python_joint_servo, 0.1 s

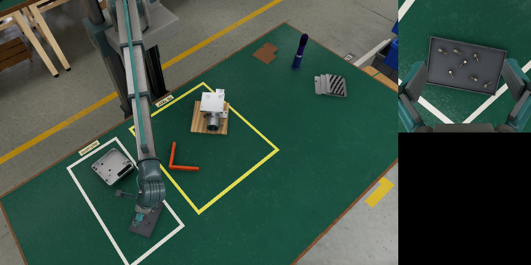R joints 27 85 236 235 -23 -93 -72, 814 -482 78, -28 -29 -91, -71 70 0, 96. Torso joints 635. Base. Camera 1283 -489 1185, -45 31 -84, 62 78 -5
arm.servo_j([0.465, 1.486, 0.236, 0.235, -0.398, -1.617, -1.252])
arm.gripper.move(0.096)
torso.move(0.635)
base.move(0.000, 0.000, 0.000)

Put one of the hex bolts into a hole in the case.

arm.servo_j([0.475, 1.489, 0.238, 0.237, -0.358, -1.629, -1.195])
